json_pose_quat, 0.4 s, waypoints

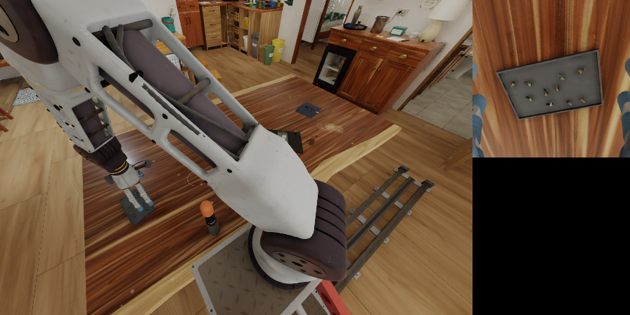R 727 293 842, 1 0 -100, -100 2 -1, 126, tips 18 -74 147, 18 74 147, -18 74 147, -18 -74 147. Base. Head -34 50. Camera 261 147 1408, 53 -36 -77, -56 -83 0
{"arm": {"position": [0.727, 0.293, 0.842], "rotation": [0.004, -0.701, 0.713, -0.002], "gripper": 0.126, "thumb": [0.018, -0.074, 0.147], "index": [0.018, 0.074, 0.147], "middle": [-0.018, 0.074, 0.147], "ring": [-0.018, -0.074, 0.147]}, "base": [0.000, 0.000, 0.000], "head": [-0.595, 0.873]}

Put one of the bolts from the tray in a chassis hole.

{"arm": {"position": [0.723, 0.296, 0.840], "rotation": [0.004, -0.704, 0.710, -0.001], "gripper": 0.117, "thumb": [0.018, -0.065, 0.147], "index": [0.018, 0.065, 0.147], "middle": [-0.018, 0.065, 0.147], "ring": [-0.018, -0.065, 0.147]}}
